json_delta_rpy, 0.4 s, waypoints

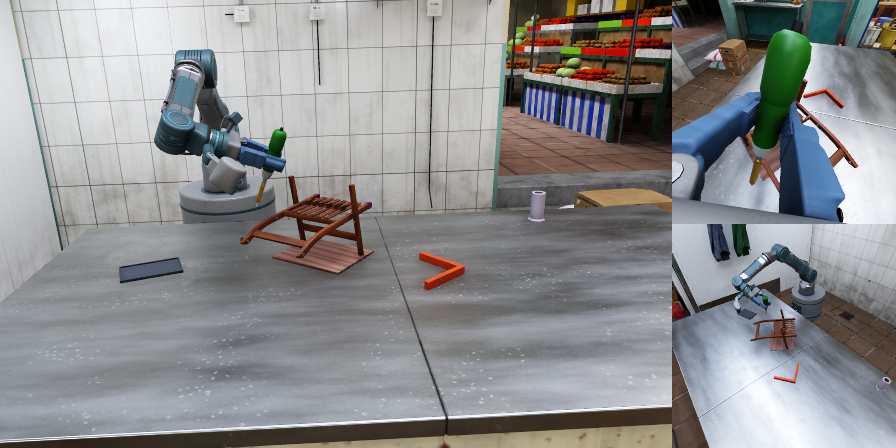R 653 238 260, -25 89 -38, 95 16 -25, 25. Base. Camera 1924 324 534, -95 3 -32, 5 100 -3

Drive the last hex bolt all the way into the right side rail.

{"arm": {"position": {"x": -26.0, "y": 46.1, "z": 28.3}, "rotation": {"roll": 14.3, "pitch": -6.3, "yaw": 7.0}, "grip": 0.00}}
